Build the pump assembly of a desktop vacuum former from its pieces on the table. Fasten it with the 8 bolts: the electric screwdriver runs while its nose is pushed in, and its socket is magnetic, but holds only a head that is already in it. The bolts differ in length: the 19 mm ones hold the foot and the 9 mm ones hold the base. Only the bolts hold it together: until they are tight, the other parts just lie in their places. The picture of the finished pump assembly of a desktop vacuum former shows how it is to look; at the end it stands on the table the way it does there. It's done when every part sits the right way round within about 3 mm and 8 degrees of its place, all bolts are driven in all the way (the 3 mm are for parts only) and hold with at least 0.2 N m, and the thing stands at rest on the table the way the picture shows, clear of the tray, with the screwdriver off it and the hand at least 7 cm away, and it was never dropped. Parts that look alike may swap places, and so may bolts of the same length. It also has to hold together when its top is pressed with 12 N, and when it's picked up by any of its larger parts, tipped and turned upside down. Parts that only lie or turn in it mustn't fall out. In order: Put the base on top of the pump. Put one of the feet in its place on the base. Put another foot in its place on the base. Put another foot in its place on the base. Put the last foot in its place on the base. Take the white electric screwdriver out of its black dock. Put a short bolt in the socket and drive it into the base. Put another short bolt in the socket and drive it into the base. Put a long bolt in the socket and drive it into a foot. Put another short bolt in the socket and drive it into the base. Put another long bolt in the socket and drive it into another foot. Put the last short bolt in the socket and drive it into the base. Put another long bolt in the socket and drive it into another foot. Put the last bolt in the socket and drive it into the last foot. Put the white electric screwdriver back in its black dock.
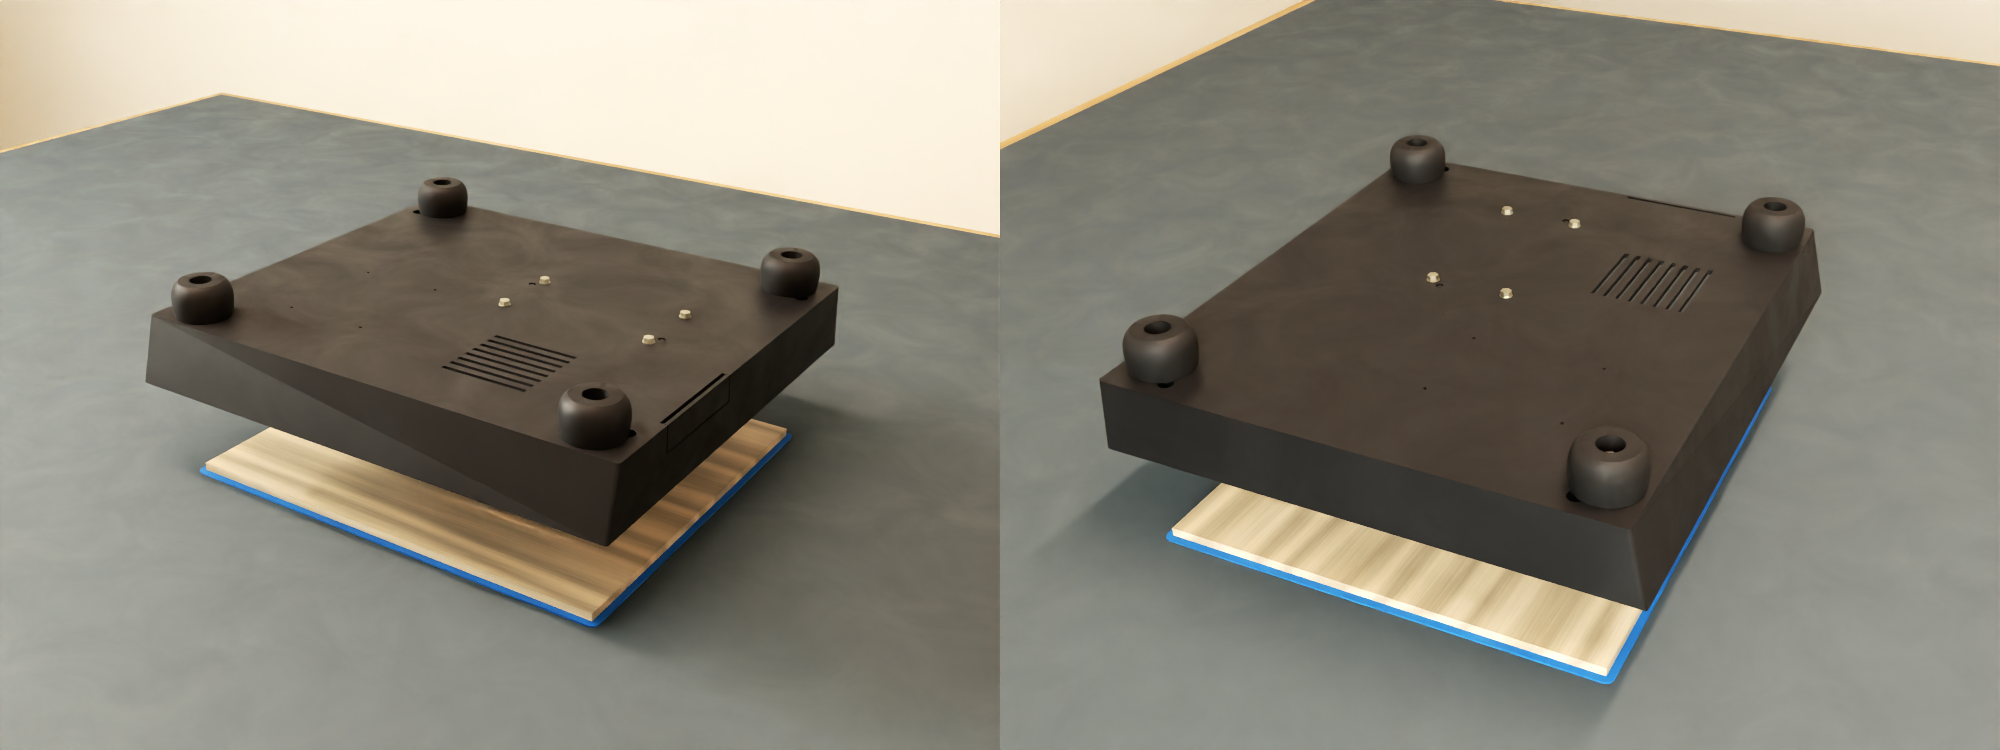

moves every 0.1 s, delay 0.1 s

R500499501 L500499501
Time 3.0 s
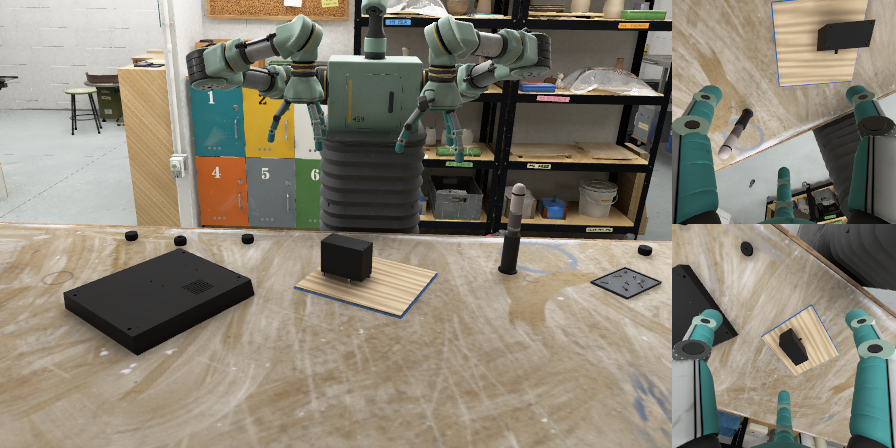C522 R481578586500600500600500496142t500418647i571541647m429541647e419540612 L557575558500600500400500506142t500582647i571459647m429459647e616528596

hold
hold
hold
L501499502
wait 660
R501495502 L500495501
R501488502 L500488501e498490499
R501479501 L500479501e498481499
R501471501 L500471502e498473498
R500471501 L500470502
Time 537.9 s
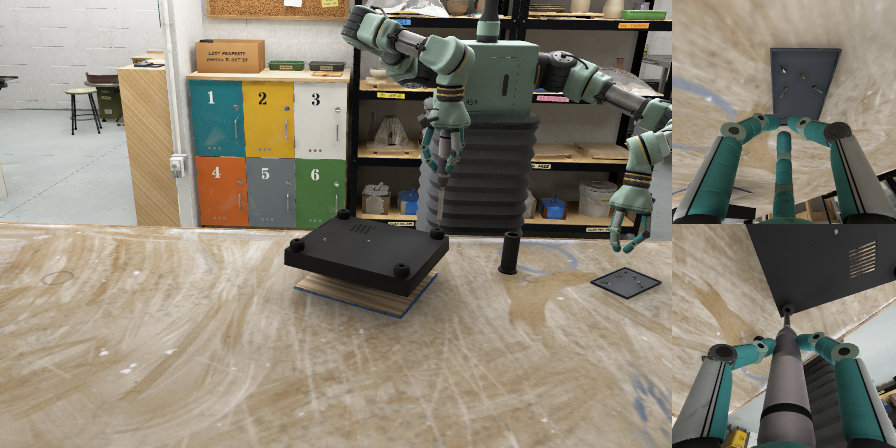C522 R565587561503600499479501598023t500482645i521511646m486508645e517515615 L678636561486596478592504461012t500514647i512493647m488493646e733575626

L526506489503466507500
L522513492502472505500
Ri458477465 L514516495502482503500
L507516498
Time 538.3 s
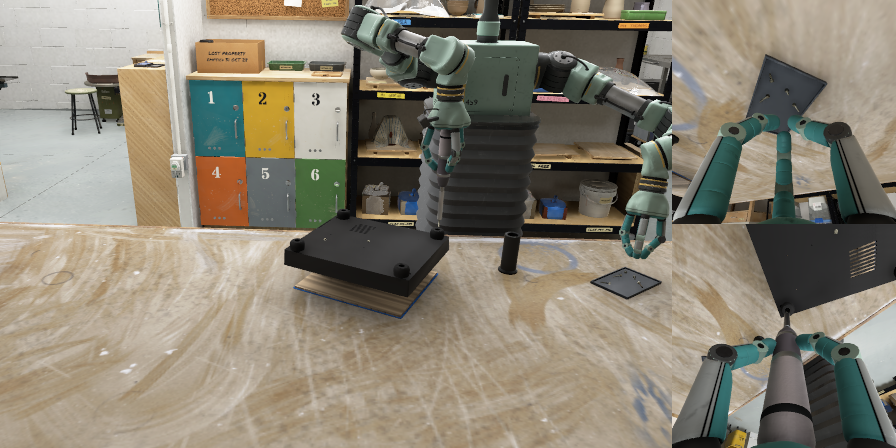C522 R565587561503600499479501598023t500482645i521511646m486508645e517515615 L686638557487596476599512493012t500514647i512493647m488493646e735576629

L502510500
hold
hold
hold
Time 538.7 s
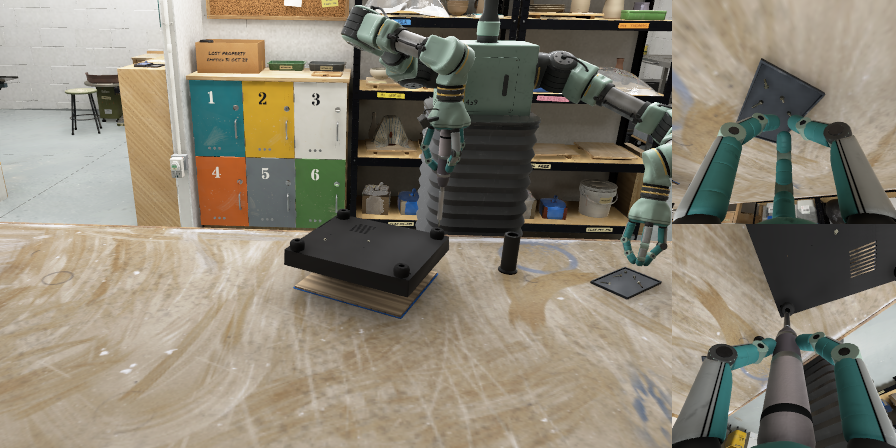C522 R565587561503600499479501598023t500482645i521511646m486508645e517515615 L688643557488596476599513502012t500514647i512493647m488493646e734579629

hold
L499499501
hold
hold
hold
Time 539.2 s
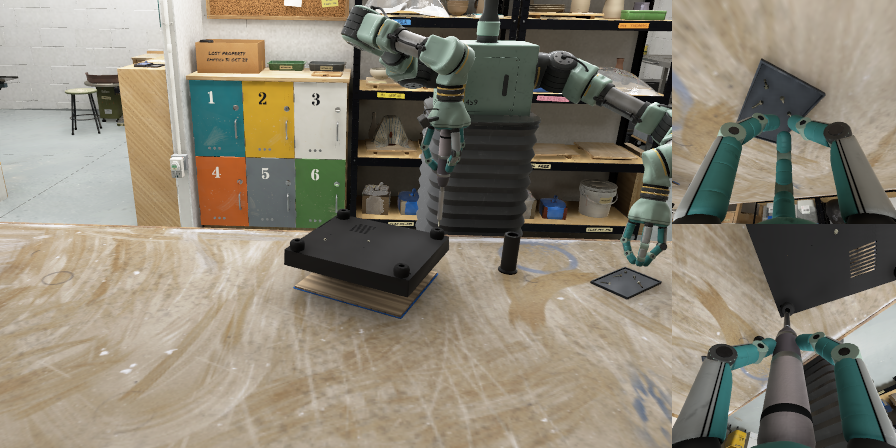C522 R565587561503600499479501598023t500482645i521511646m486508645e517515615 L688643557488596476599513501012t500514647i512493647m488493646e734579629

hold
hold
hold
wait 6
Rm537485470
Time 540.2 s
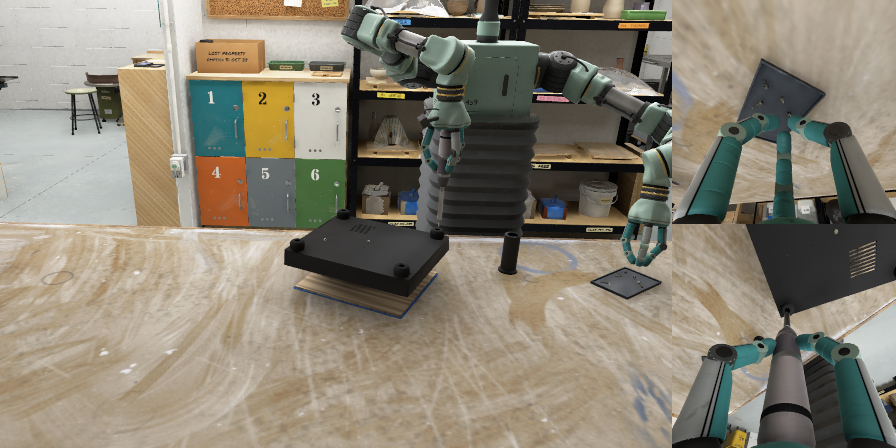C522 R565587561503600499479501598023t500482645i521511646m486508645e517515615 L688643557488596476599513501012t500514647i512493647m488493646e734579629

hold
hold
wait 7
Rt500528483
hold
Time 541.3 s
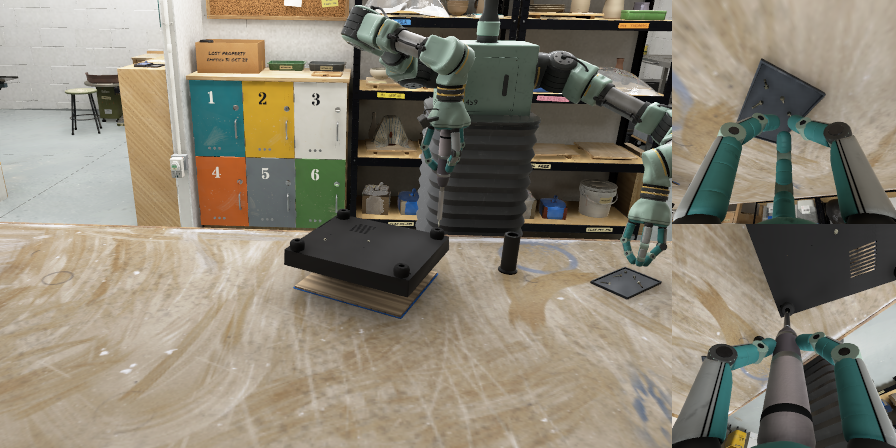C522 R565587561503600499479501598023t500482645i521511646m486508645e517515615 L688643557488596476599513501012t500514647i512493647m488493646e734579629

hold
hold
Ri458476465
hold
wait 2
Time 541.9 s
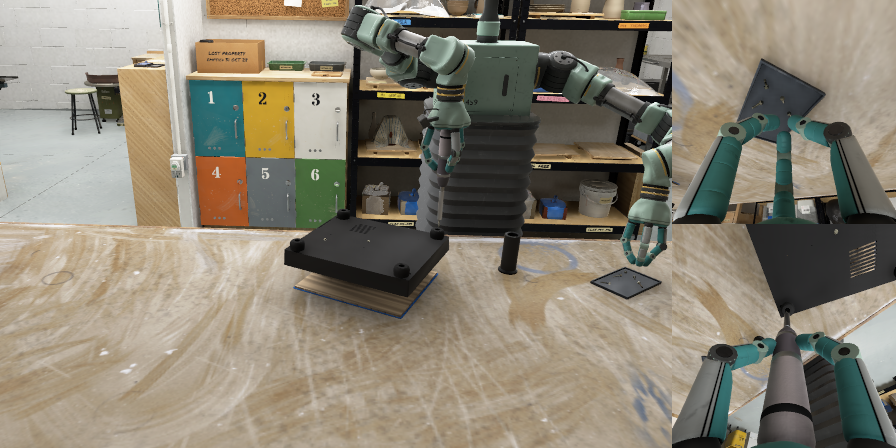C522 R565587561503600499479501598023t500482645i521511646m486508645e517515615 L688643557488596476599513501012t500514647i512493647m488493646e734579629

hold
Ri458477465
hold
hold
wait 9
